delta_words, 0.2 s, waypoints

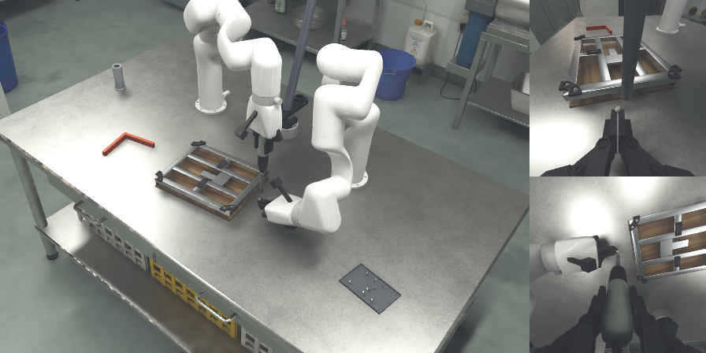R 31 952 1237, 0 100 0, -72 0 70, 31. L 44 1177 1212, -66 41 63, 69 0 72, 2. Camera 1989, 2 66 75, 100 -3 0

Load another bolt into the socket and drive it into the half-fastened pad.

R left 2 down 6 near 4 ccw 14 close 31 L near 1 tipaway 1 tipright 1 close 2
